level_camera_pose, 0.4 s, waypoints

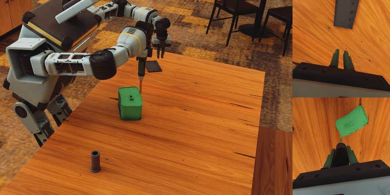R 28 851 1545, 0 100 0, 13 0 99, 34. L 146 1012 2017, 0 100 -1, 98 0 18, 15. Base. Camera 1923, 3 55 84, 100 -6 0
R507713636500600500513500599034 L537753754500600499598500518015 B500500500

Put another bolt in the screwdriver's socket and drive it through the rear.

R508712638501600500509499600000 L538753756500600500598500518014
